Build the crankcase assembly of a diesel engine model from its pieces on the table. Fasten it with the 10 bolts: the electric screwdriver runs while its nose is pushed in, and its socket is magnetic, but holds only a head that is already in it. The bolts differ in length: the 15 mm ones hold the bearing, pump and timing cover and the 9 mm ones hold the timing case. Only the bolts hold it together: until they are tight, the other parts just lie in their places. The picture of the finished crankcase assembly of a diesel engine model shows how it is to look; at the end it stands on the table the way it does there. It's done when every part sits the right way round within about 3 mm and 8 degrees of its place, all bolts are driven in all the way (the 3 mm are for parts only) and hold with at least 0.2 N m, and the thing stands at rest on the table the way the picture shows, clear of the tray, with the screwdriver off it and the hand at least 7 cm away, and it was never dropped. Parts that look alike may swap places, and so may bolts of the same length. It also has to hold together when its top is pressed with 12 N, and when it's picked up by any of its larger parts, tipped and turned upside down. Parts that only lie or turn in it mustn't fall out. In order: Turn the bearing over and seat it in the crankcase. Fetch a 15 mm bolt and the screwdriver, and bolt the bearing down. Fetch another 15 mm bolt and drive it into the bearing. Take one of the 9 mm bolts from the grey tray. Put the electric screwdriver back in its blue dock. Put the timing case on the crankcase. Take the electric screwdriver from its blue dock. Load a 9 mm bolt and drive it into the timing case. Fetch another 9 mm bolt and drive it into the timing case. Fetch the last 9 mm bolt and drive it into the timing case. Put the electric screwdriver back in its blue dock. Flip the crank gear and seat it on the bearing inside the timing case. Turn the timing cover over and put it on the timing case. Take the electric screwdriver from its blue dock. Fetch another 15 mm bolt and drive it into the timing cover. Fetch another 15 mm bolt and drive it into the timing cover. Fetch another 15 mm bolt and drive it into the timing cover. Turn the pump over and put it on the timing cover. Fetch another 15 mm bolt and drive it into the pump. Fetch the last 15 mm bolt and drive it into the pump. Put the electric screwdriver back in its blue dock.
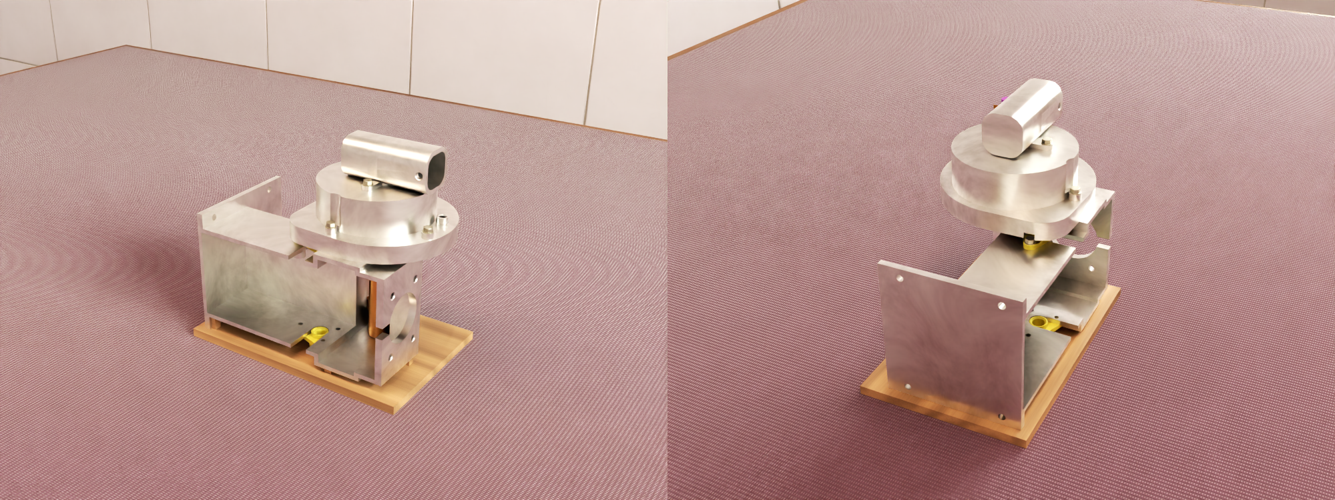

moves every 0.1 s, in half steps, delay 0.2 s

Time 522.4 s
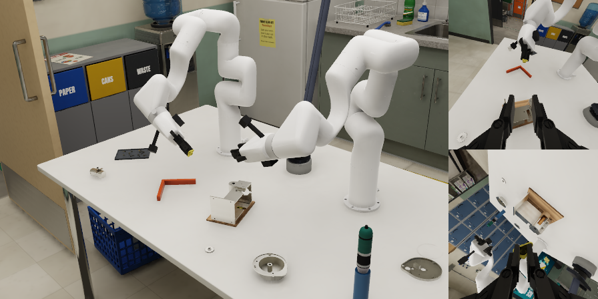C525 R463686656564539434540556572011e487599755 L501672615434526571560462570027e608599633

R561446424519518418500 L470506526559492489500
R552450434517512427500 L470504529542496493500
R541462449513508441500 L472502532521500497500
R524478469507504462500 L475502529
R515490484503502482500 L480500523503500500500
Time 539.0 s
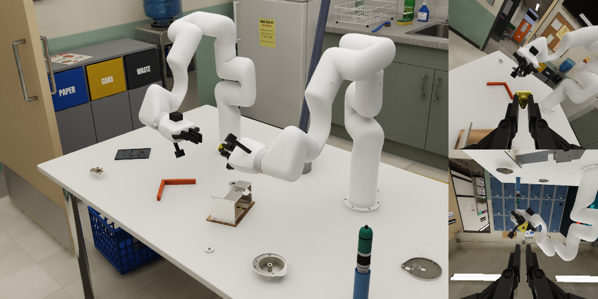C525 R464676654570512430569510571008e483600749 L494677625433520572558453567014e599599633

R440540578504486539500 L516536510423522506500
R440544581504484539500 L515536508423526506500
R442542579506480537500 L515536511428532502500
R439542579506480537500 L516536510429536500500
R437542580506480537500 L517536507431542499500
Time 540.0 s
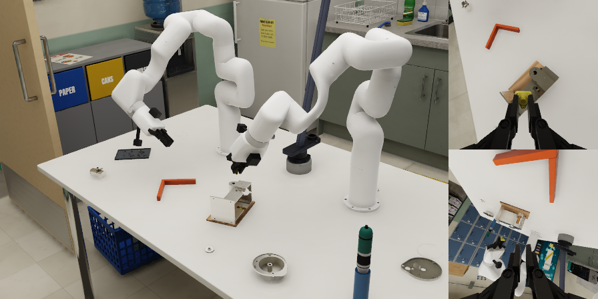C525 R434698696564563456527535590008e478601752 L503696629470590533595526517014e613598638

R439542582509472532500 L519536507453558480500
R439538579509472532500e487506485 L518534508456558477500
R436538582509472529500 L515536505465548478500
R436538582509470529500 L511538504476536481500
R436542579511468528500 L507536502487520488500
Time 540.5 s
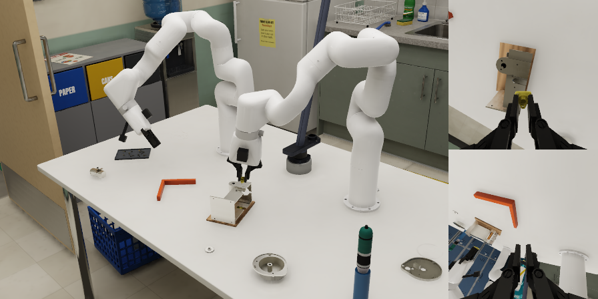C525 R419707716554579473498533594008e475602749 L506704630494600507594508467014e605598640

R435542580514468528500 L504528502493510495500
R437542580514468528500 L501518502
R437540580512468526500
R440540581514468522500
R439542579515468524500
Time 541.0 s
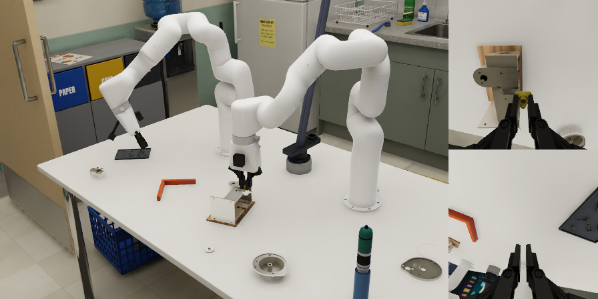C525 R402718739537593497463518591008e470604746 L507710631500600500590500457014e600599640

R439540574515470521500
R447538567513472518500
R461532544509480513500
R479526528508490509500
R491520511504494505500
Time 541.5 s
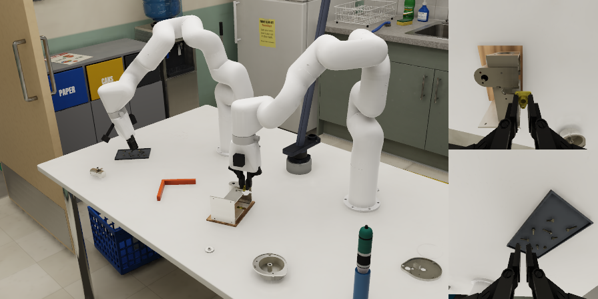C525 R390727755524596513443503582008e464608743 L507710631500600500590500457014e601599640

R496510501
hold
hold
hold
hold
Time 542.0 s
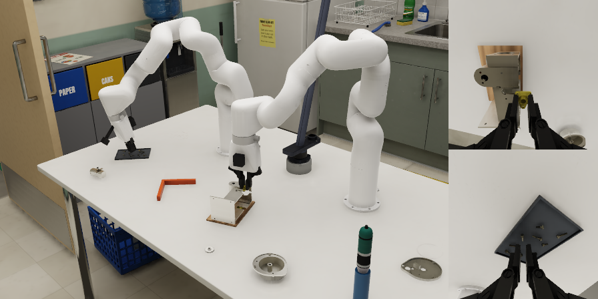C525 R389729756521597515441501581008e462609742 L507710631500600500590500457014e601599640

R500500500
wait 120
L500502500
R501504502 L500506500
R503508500501498502500 L500510500
R504516502500494500500 L502514499
R506520500500494500500 L502514499500498500500
R507520505500496500500 L500514500
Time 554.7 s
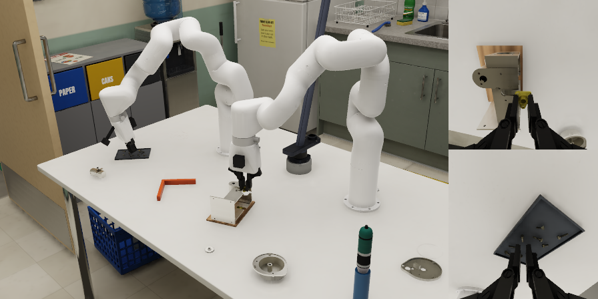C525 R389732757521597516439500579008e462609742 L507712631500600500590500457014e599599640

R504516502 L498510501
R500510503 L495506504
R501508502 L493502504
R501504502 L491500505
L491500505
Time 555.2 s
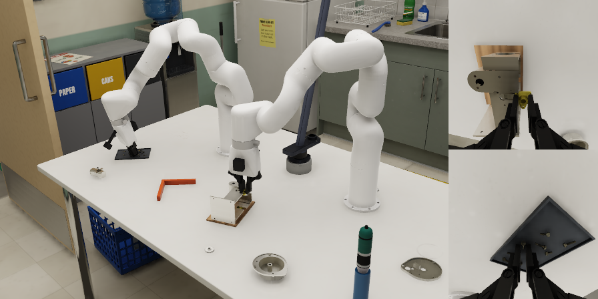C525 R390735757520597516438500578008e461610741 L507714631500600500591500458014e597599640

L488498505
L487498506
L484500509
L481500509
L482500507
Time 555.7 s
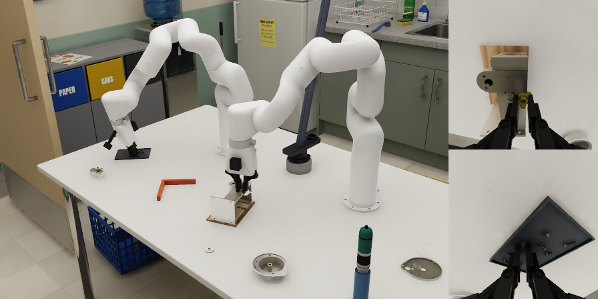C525 R390735757520597516438500578008e461610741 L504714633500600500591500458014e595600641

L487500506
L488500505
L493500504
L497502503
L498502501
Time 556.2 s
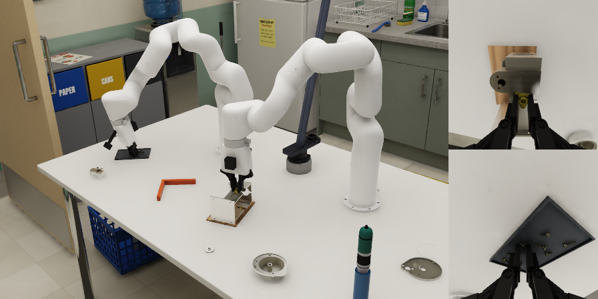C525 R390735757520597516438500578008e461610741 L500714634500600501591500458014e592600641

hold
hold
hold
hold
hold
hold
hold
hold
hold
hold
hold
hold
hold
hold
hold
hold
hold
hold
hold
hold
hold
hold
hold
L500502500
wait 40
L500502500500500500514
L500502500500500500509
hold
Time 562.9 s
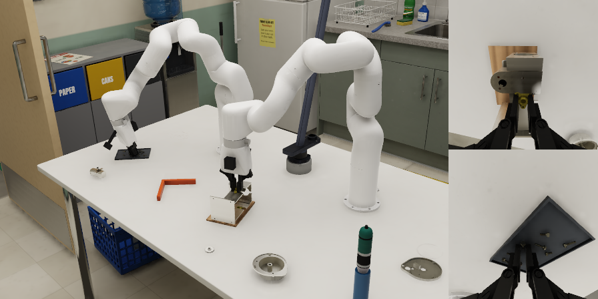C525 R390735757520597516438500578008e461610741 L500714634500600500591500458014e592600641

hold
hold
hold
hold
hold
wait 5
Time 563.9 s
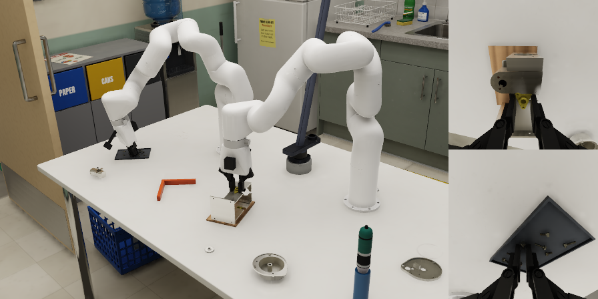C525 R390735757520597516438500578008e461610741 L500714634500600501591500458023e592600641

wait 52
R501502502500500500495
hold
hold
hold
hold
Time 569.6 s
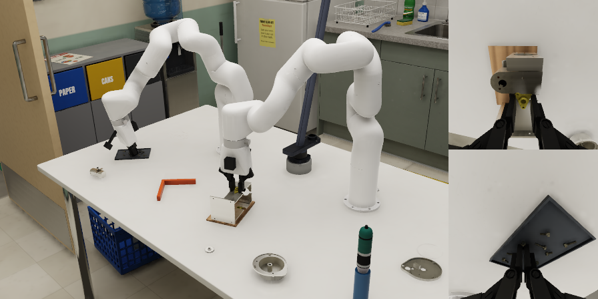C525 R390735757520597516438500578002e461610741 L500714634500600500591500458023e592600641

hold
hold
hold
hold
hold
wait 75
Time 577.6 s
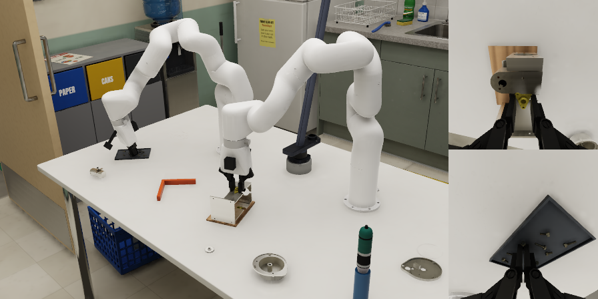C525 R390735757520597516438500578002e461610741 L500714634500600500591500458023e592600641

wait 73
R500500500 L500498500
R499496498 L500494500
R503484495499498498500 L500480497500496500500
R509472487495494497500 L505466490500490500537
R524466469487486491500 L518458472500470500500
R545472451478476484500 L532458451500446500500
R557474432472468482500 L546462431500422500500
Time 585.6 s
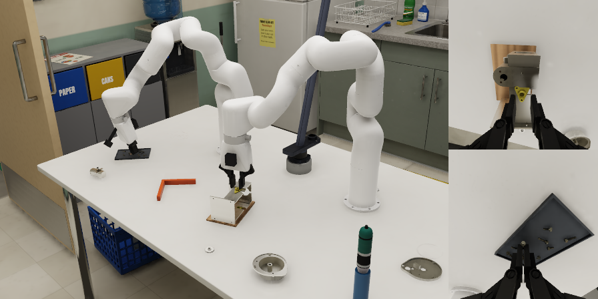C525 R394730753524597511433508573002e464607744 L503707630500600500596500472028e596599640

R565478423465464480500 L554466422500408500500
R570482416460462481500 L560470411500398497500
R567482418459464483500 L557472413500400497500e546500495
R570480419457464484500 L559472409499398498500
R570478416455464488500 L560472411500398500500
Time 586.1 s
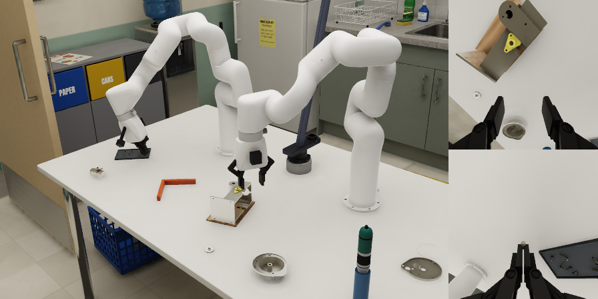C525 R409725735536593492418536545002e471603749 L515699611500600500588500547060e610598639

R571480417454466490500 L559472415500400500500
R571480414452466491500 L559472412502398499500
R570482419452468494500 L559472415500400497500
R573480416449468496500 L559470409499398498500
R571480417448470498500 L557470413499398498500
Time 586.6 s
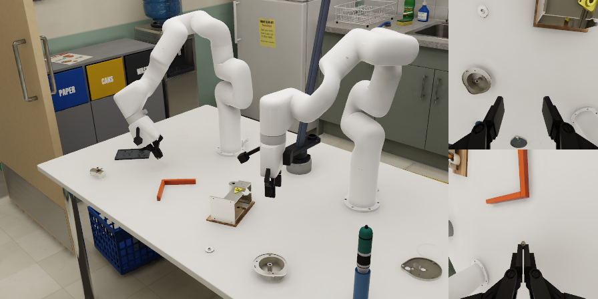C525 R429719711550580468414551494002e477601752 L533691586500600501507499600060e618599641

R573480416449472499500 L559470412499396498500
R568482417449474502500 L557470413499400498500
R568482417447476503500 L559470412500400500500
R571482417444478506500 L561470408500398500500
R570480419446480507500 L558470411500400500500
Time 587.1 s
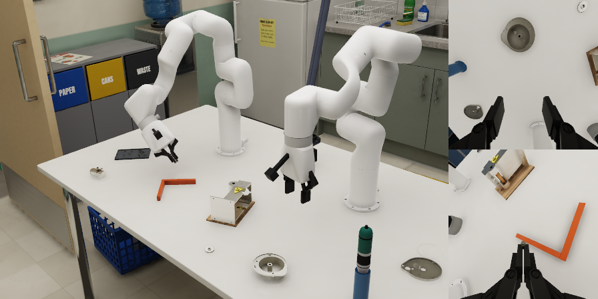C525 R448714689559562449420536452002e480601752 L548683562499600500424500565060e617599642

R570482421447484509500 L559472412500400497500
R567484424450486509500 L560470411499400498500
R562492434458490507500 L559470412500400500500
R549496444468494506500 L557470413500400500500
R538506459481496503500 L557472413502398499500
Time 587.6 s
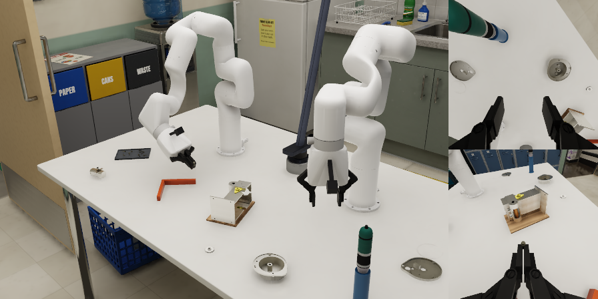C525 R464710669563542435427505432002e480601748 L563676539500600500402500479060e610598636

R526510472 L559472412499398498500
R514508485 L556478418499408498500
R505504493 L548484427500418500500
R502502499500502500500 L533500450500442500500
L519508473500468500500
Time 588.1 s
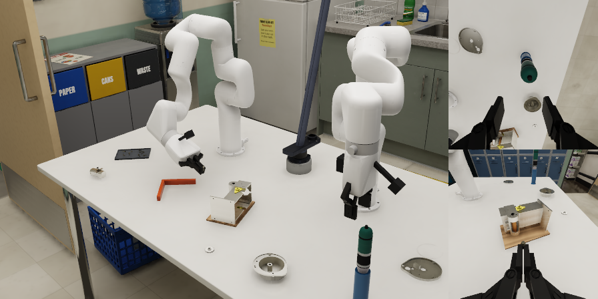C525 R469711664564539434428501431002e479602745 L577670519500600500450501413060e601601623

L506512489500488500500
L503508495
hold
hold
hold
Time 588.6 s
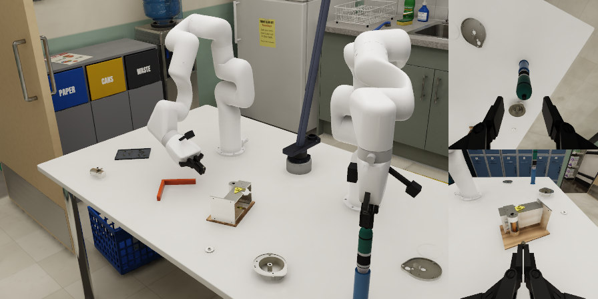C525 R469711664563539433427500431002e479602745 L579672516500600500458501409060e599602620

hold
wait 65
L500504500
L500510500
L498526501
L497540500
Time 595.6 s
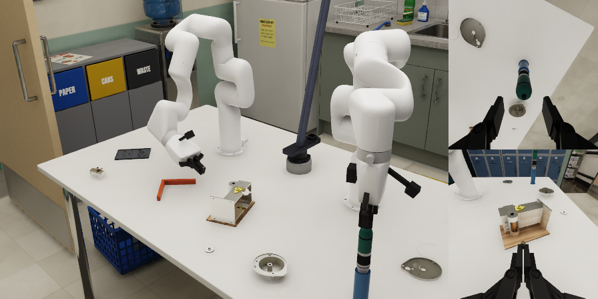C525 R469711664563539433427500431002e479602745 L579673516500600500458500409060e599602620

L497550500
L497552500
L500550500
L498544501
L500534500
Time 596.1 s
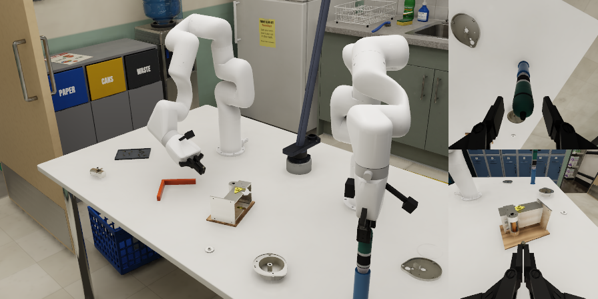C525 R469711664563539433427500431002e479602745 L578686516500600501458501409060e598603619

L500524500
L500514500
L500506500
hold
L500500500
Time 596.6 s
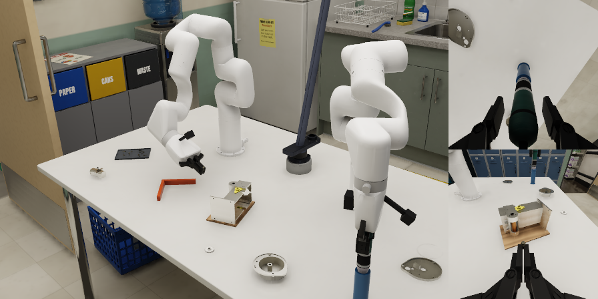C525 R469711664563539433427500431002e479602745 L578691516500600500458500409060e597603618

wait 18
L500500500500500500460
L500500500500500500460
L500500500500500500460
L500500500500500500460
L500500500500500500460
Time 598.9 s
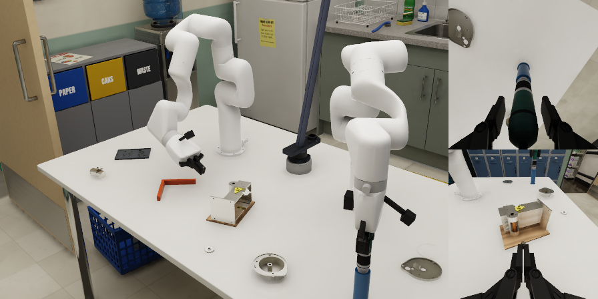C525 R469711664563539433427500431002e479602745 L578690516500600500458500409047e597603618

L500500500500500500466
hold
hold
hold
hold
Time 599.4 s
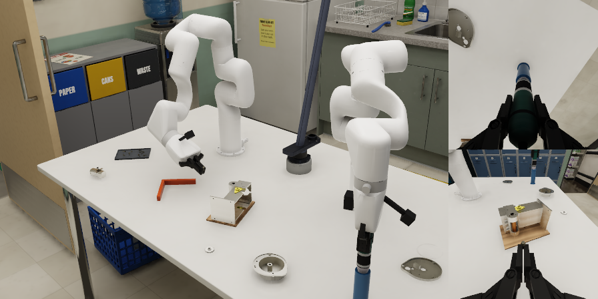C525 R469711664563539433427500431002e479602745 L578690516500600500458500409033e597603618

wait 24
L500498500
L500494500
L500478500
L500460500
L499442498
L500434500
L499430498
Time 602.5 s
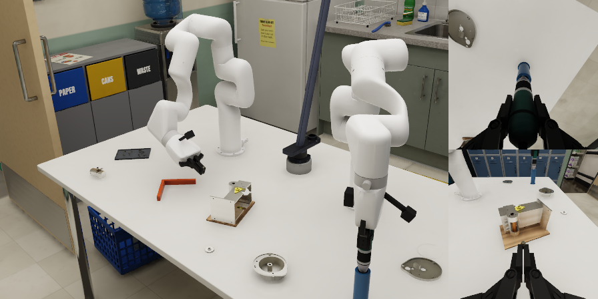C525 R469711664563539433427500431002e479602745 L578684516500600500458500409033e598603619

L500430497
L500434500
L498434501
L494436508
L484448522500504500500
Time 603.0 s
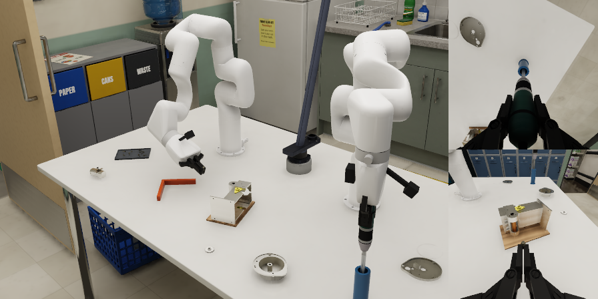C525 R469711664563539433427500431002e479602745 L578669516500600500458500409033e600602621

L466464543500510500500
L450478562500514500500
L442490577500516500500
L439492582500518500500
L437492586500518500500
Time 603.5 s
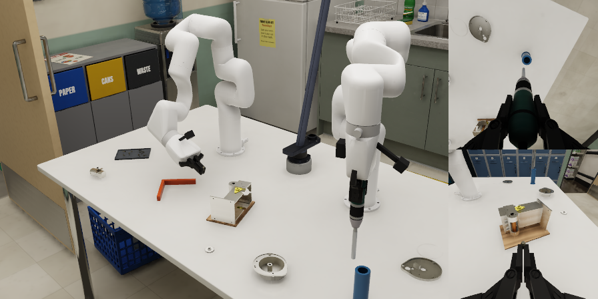C525 R469711664563539433427500431002e479602745 L570659527500600500451500413033e604599629

L435494587500518500500
L436492585500518500500
L436494585502518499500
L435494587502518499500e525500520
L440494584500518500500
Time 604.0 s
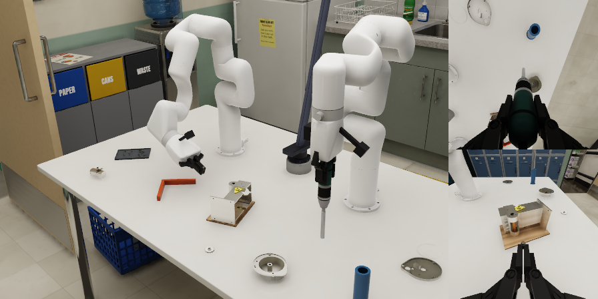C525 R469711664563539433427500431002e479602745 L552657551500600499436500423033e612598639

L437492583501518502500
L436494585501518502500
L436492585500518500500
L434490586500518500500
L435492587500518500500
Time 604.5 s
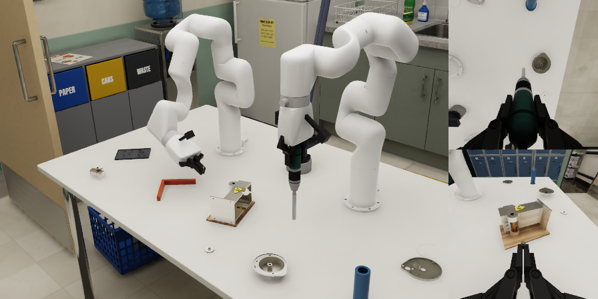C525 R469711664563539433427500431002e479602745 L537656571500600500426500433033e616599643

L437492586500518500500
L437492586500518500500
L436492585500518500500
L437492583500518500500
L437494586500518500500
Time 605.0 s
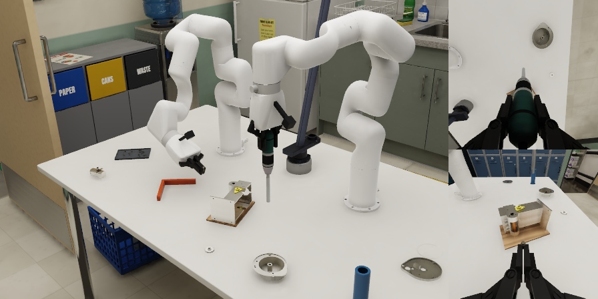C525 R469711664563539433427500431002e479602745 L519654596500600499415500447033e614598644

L435496587501518502500
L434494589501518502500
L436494585500518500500
L435492587500518500500
L436494585500518500500
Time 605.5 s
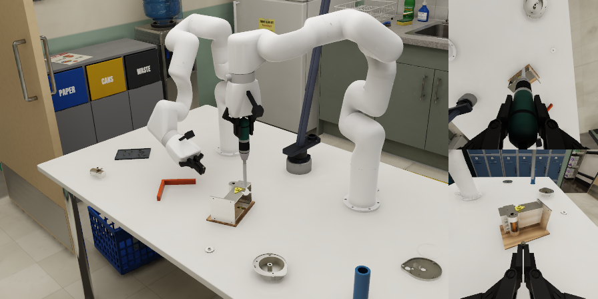C525 R469711664563539433427500431002e479602745 L502653619500600499408500462033e606598642

L436492585500518500500
L437494583500518500500
L437494586501518502500
L434494586501518502500
L437494586500518500500
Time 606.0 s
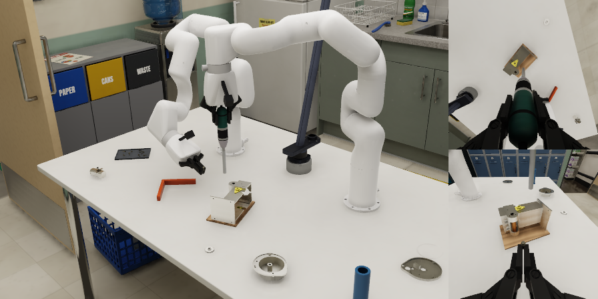C525 R469711664563539433427500431002e479602745 L487652639500600499403500476033e591600641

L442496579500516500500
L451502566500514500500
L464510544
L483516526500506500500
L494512508
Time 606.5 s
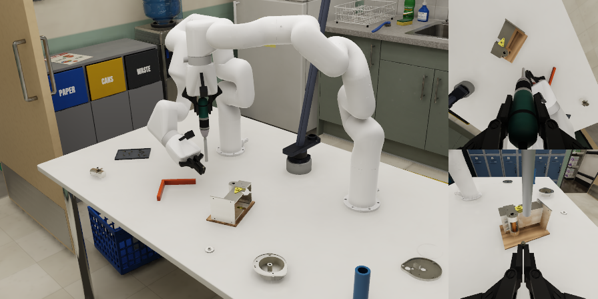C525 R469711664563539433427500431002e479602745 L472653660501600499400501490033e575607642

hold
L500500500
hold
hold
hold
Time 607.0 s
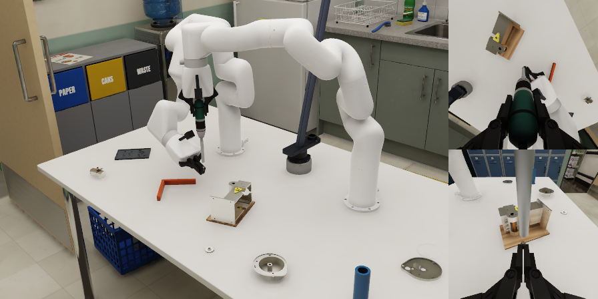C525 R469711664563539433427500431002e479602745 L471655661500600499400500492033e574607642

L500498500
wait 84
R500496500
R499492498
R499486498498500501500
R499484498
R500484500
R500486500501500502500
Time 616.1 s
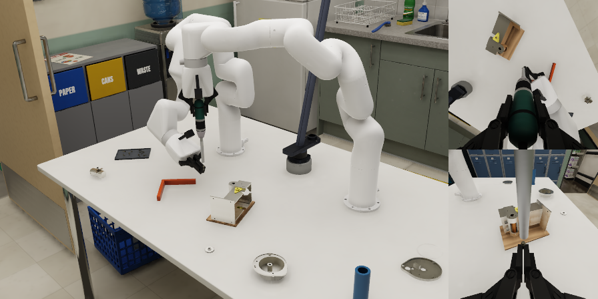C525 R469709664563539433427499431002e481601747 L471655661501600499400500492033e574607642

R500488500 L500498500500496500500
R499492498 L500498500500488500500
L500498500500466500500
L500498500498442501500
L500500500500430500500
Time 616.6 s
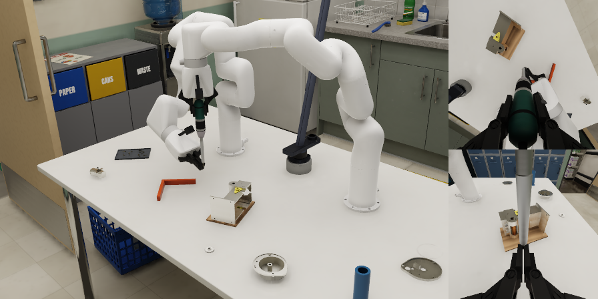C525 R469707664563540433427500431002e482600749 L471655661501600499401500485033e574607642

L500498500500434500500
L500498500500476500500
R501498502 L501498502498526501500
L500498500500560500500
R500500500 L499498498500576500500
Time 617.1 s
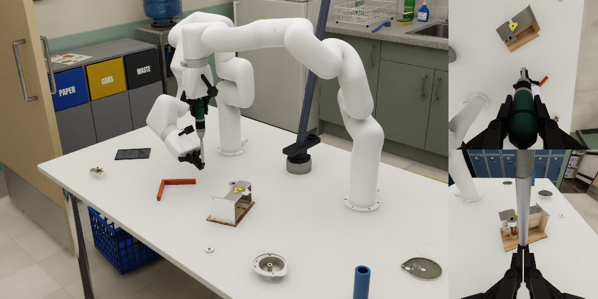C525 R469706664563540433427499431002e483600749 L471655662500600499412500452033e575606643

L499498498500584500500
R499500498 L500498500498582501500
R502500499 L500496500500580500500
L500498500500576500500
R503500500 L500498500501540502500
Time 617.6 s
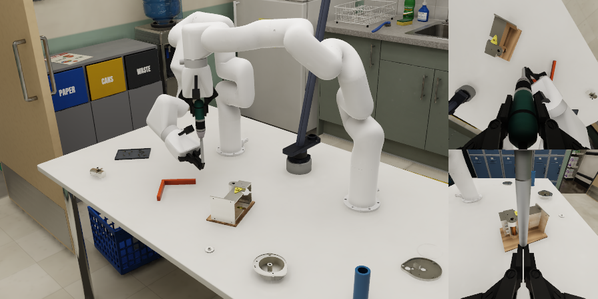C525 R469706664563540433427499431002e483600749 L471655661500600499402500522033e575607642

R501500502 L500496500501496502500
R500498503 L498496501501456502500
R498500501 L498498501501436502500
L500498500498440501500
L500498500498454501500
